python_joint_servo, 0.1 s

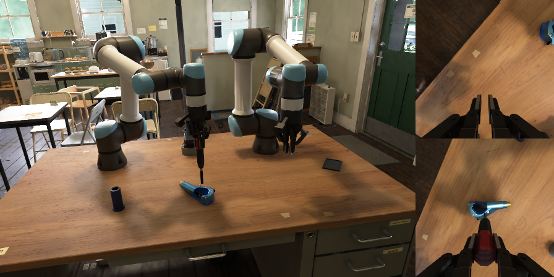R joints 35 11 94 105 90 95, 442 11 242, 1 1 -100, -87 -50 -1, 27. L joints -6 1 106 107 90 -52, 554 334 231, 1 0 -100, -72 -69 -1, 12. Camera 1472 -83 659, -92 12 -37, 14 99 -4
right.servo_j([0.611, 0.189, 1.637, 1.832, 1.569, 1.657])
right.gripper.move(0.027)
left.servo_j([-0.096, 0.019, 1.855, 1.873, 1.569, -0.905])
left.gripper.move(0.012)

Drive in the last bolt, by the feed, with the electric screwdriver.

right.servo_j([0.611, 0.166, 1.669, 1.836, 1.571, 1.658])
right.gripper.move(0.000)
left.servo_j([-0.095, 0.019, 1.855, 1.874, 1.570, -0.905])
